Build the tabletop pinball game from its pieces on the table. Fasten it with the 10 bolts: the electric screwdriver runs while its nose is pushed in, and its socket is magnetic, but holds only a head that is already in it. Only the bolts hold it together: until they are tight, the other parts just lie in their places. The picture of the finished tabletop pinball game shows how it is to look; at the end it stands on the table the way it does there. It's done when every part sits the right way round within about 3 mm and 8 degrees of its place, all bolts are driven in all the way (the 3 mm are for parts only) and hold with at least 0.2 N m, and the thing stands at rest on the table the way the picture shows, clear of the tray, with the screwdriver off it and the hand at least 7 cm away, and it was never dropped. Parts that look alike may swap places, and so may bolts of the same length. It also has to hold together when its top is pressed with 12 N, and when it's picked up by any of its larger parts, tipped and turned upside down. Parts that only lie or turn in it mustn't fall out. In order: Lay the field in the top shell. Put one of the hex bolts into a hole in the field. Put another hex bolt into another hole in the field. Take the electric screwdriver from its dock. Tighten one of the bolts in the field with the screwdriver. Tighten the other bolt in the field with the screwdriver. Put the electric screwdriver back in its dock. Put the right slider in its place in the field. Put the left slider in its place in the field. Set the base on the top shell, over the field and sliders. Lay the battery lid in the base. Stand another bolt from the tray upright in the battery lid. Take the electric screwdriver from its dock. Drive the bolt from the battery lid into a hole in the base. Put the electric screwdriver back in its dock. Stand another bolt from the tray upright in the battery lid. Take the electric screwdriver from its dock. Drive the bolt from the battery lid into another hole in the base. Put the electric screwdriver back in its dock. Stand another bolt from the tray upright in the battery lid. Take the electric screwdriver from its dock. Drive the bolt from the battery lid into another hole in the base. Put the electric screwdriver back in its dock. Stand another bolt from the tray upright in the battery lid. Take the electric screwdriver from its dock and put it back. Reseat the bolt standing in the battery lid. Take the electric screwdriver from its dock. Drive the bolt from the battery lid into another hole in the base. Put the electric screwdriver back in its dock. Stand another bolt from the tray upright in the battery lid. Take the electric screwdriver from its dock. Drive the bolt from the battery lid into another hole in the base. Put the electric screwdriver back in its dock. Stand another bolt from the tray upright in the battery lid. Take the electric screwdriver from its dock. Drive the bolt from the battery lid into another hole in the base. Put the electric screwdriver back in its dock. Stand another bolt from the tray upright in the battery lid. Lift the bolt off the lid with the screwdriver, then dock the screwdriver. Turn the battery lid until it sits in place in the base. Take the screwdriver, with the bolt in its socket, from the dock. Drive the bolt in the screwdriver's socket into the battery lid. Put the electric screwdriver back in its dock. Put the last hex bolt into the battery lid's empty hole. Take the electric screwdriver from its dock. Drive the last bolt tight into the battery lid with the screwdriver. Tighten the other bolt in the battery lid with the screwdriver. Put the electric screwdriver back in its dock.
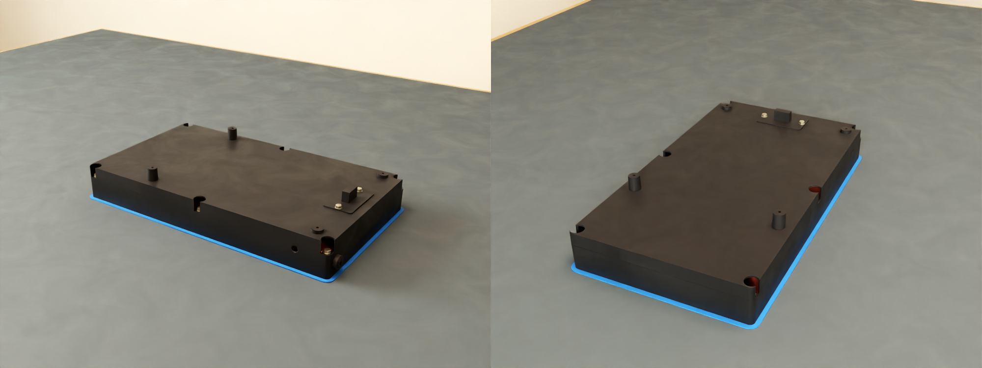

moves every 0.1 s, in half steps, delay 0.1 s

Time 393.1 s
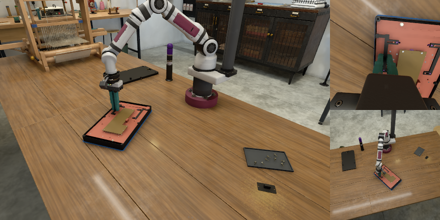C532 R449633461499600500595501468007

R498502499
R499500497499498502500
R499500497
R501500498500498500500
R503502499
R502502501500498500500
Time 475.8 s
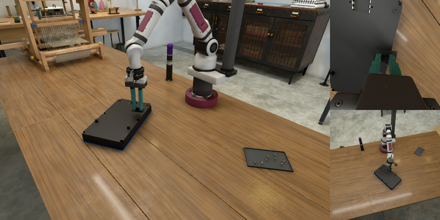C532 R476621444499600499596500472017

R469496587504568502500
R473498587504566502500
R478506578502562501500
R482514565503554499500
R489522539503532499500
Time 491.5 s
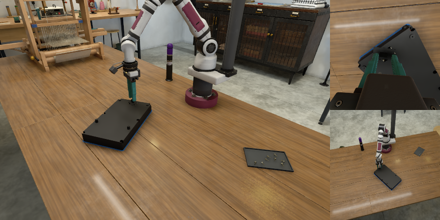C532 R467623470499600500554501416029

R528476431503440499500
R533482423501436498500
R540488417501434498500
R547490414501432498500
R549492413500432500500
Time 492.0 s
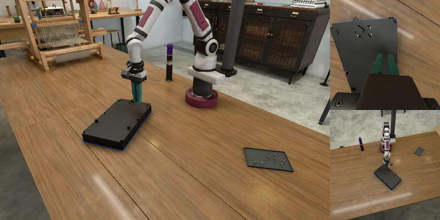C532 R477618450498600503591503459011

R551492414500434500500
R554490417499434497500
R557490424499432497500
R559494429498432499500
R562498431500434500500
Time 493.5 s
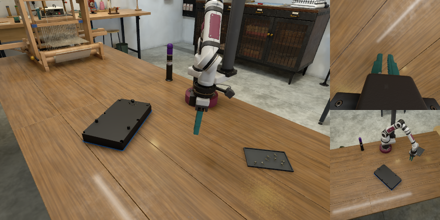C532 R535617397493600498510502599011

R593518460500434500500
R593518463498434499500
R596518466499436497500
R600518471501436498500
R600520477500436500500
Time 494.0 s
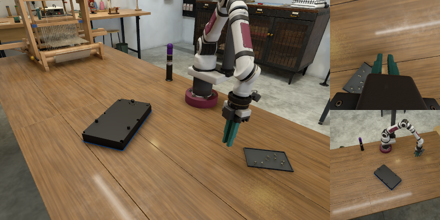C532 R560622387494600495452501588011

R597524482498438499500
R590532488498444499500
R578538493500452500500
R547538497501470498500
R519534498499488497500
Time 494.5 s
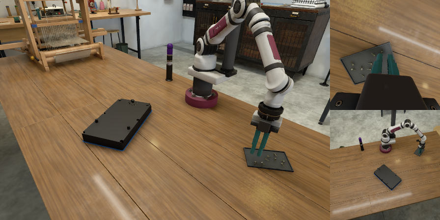C532 R582630383495600493415500553011

hold
R502506501
hold
hold
hold
hold
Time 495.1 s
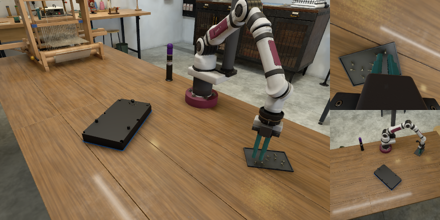C532 R583633383496600492414501551011

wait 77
R500512500500496500500
R499524502500494500500
R499524502500496500500
R497516501
R497508501
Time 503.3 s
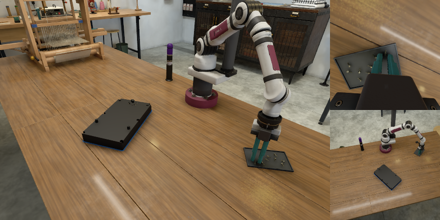C532 R583637383497600492412501548011

hold
hold
R500500500500500500489
hold
hold
hold
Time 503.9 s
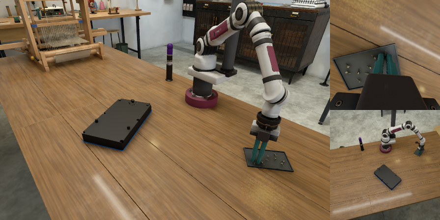C532 R583638383497600492412501548006

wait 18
R500498500
R497484501
R487468500504498502500
R458464503510496507500
R428470508518494514500
R410474514523492516500
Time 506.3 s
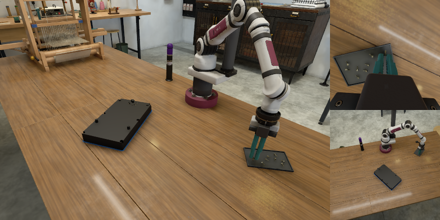C532 R579632383495600495412498547006

R400480520525492517500
R400484525528490516500
R402488528528490516500
R403488536528490515500
R403488540531490514500
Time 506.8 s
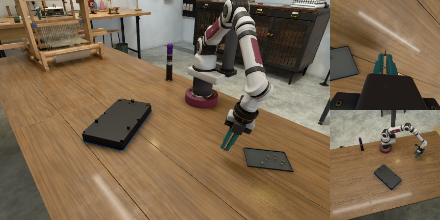C532 R553627389482597517410477536006

R404486543531490514500
R405484546530492511500
R403484549531492509500
R404486552532490507500
R408486556533490506500
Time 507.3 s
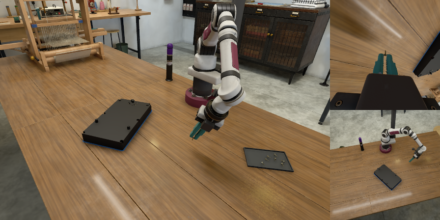C532 R527622401472587540410461520006

R414486559534490504500
R419488562533490501500
R422488564533488501500
R427488568534488499500
R427490573533490497500
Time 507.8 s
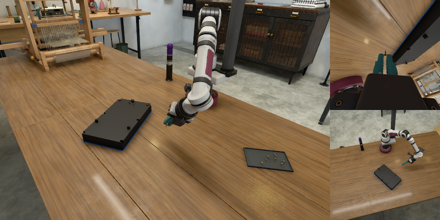C532 R504619417466572561409458499006

R428490575534490495500
R431490577533488492500
R437490580532488490500
R439492583532490490500
R445494584533490488500
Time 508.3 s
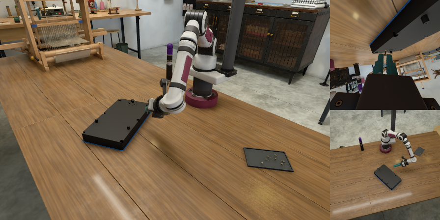C532 R485616438464554576408468479006

R450496584532488485500
R453498588531488482500
R455504587530488482500
R463512576524490483500
R473522558518492487500
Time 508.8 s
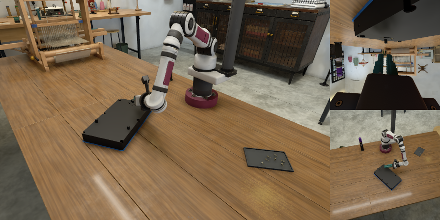C532 R471615461463537585407490464006

R486528531
R495528509504498497500
R498518499
hold
hold
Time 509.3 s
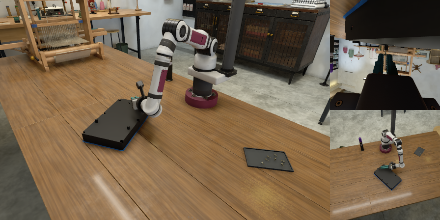C532 R467621469462531587408500460006

hold
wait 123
R499506502
R499514502
R499514502
R500510500
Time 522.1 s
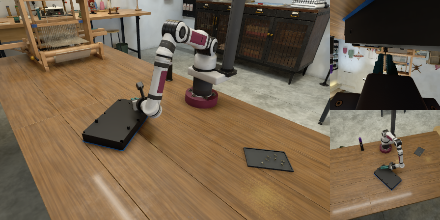C532 R467623469462531587408499460006

R499506497498500499500
hold
R501502498
R502502496
hold
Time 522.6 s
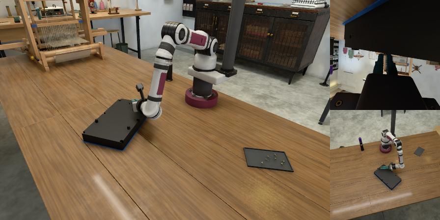C532 R467624469462532587408500460006

R500498500
R499498502
hold
hold
hold
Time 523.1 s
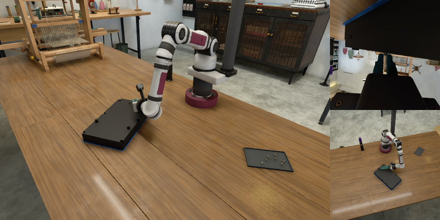C532 R467624468462532587408500460006

hold
R500502500
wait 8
R501502503
hold
R500502500
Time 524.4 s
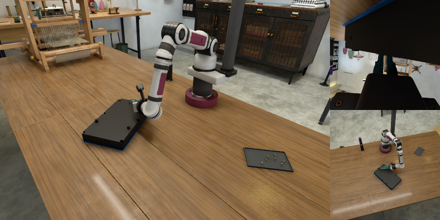C532 R467625469462532587408500460006

hold
R500502500500500500515
R500500500500500500504
R500500500
hold
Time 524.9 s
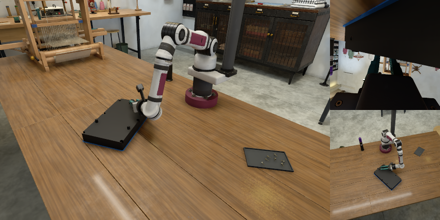C532 R467625469462532587408500460020

hold
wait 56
R502498496
R505490489
R508476484
R508456484499502502500
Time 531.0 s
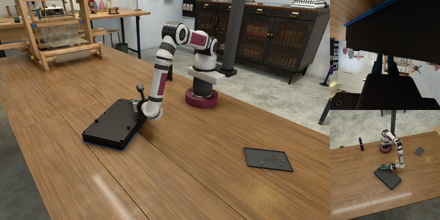C532 R468624468462532587408500460010

R509450496495510502540
R512464524486530506540
R516482551476550512540
R521488565472558515539
R524486566473558518500
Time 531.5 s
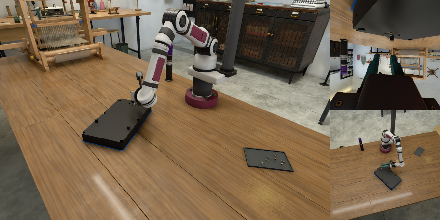C532 R471615471479541589402491480031

R524482566475558519500
R525476565475558519500
R527472566476556521500
R529468566477556522500
R530468565479558523500
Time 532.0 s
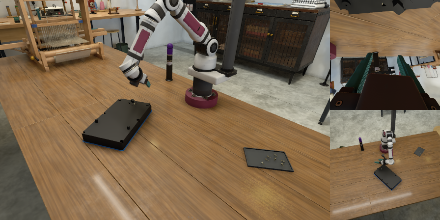C532 R478609490515562577410476537056

R532470564480558526500
R536470566482558527500
R538468567485558526500
R537468564486558527500
R537466564487558529500
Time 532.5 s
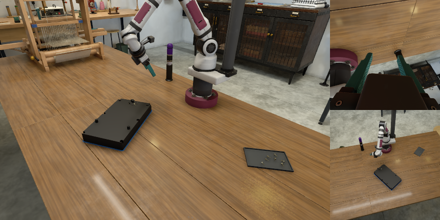C532 R488601508532581549450471582056

R538466562492556529500
R540470563492556529500
R540472563493558530500
R541474564496558529500
R542476567498556530500
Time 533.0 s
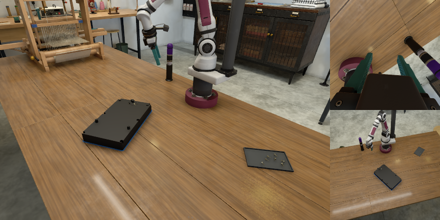C532 R499592525525594522509475597056

R542480571500556531500
R542486576502558530500
R543492578503558529500
R544494581505556530500
R540502579508554529500
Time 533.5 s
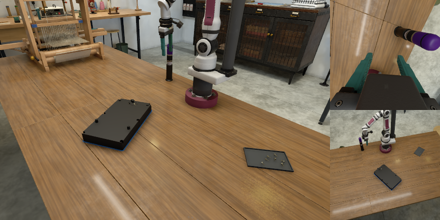C532 R511588544503599511563489577056

R531516576509546522500
R516530569508532515500
R498544557505516507500
R486550545
R484546530
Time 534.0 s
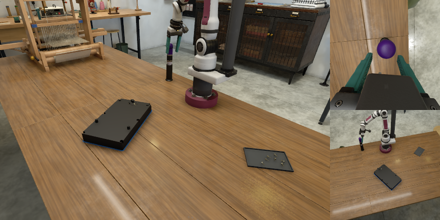C532 R517594562489598516587502550056

R485540520
R486536513
R491528509
R495516504
R499504502500500500460
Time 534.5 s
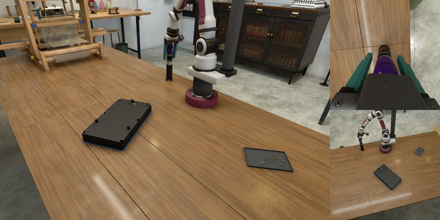C532 R513605568489598517587501550056

R500500500500500500460
R500500500500500500460
R500500500500500500460
R500500500500500500490
R500500500500500500490
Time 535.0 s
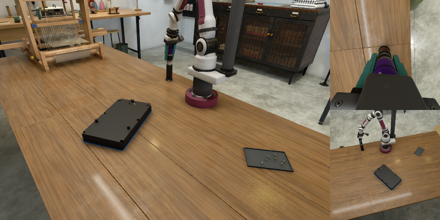C532 R513605568489598517587501550034

R500500500500500500490
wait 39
R500494500
R500478500
R499458502
R497434501
R497422501
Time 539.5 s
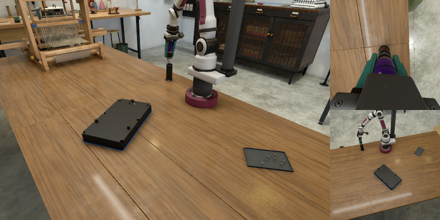C532 R513599568489598517587501550034

R498418504
R500422504
R501428503
R496434498500498500500
R488442489500490500500
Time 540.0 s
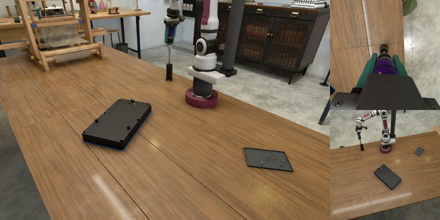C532 R513578568489598517587501550034

R473458475500476500500
R449484454500456500500
R433504434499442502500
R431512420499436502500
R434508414499436502500
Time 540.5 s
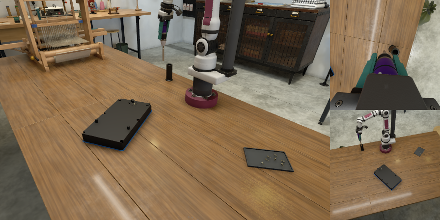C532 R501573557484598513564500577034

R435506413497436501500
R439510413497436501500
R445516411496438503500
R452512410496438503500
R454508409497438501500
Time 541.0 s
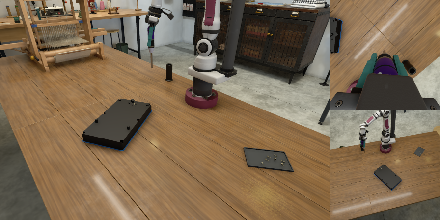C532 R484576533480598502510500599034

R458508407497438501500
R461510406497438501500
R465510406499438502500
R472512402497438501500
R475512400497438501500
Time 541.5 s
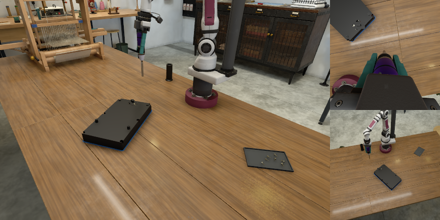C532 R473579508483598491454500589034

R480514400497438501500
R483514401497438501500
R488514401497438501500
R494514402497440501500
R497514404497442501500
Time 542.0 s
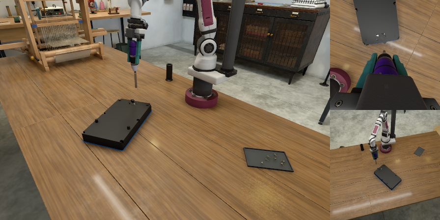C532 R468584481491598483413501549034

R502514418496452500500
R501520449496470500500
R501522476497486501500
R500512491
R501502498500498500500
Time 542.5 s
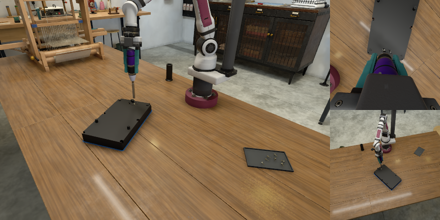C532 R468589466497598480402501521034

hold
hold
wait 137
R500502500
R499516502
R498526504
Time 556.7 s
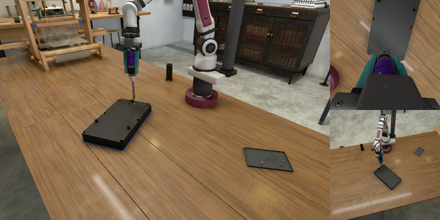C532 R467590466497598480402501520034

R498526504
R501518503
R502510501
R500506500
R501504498
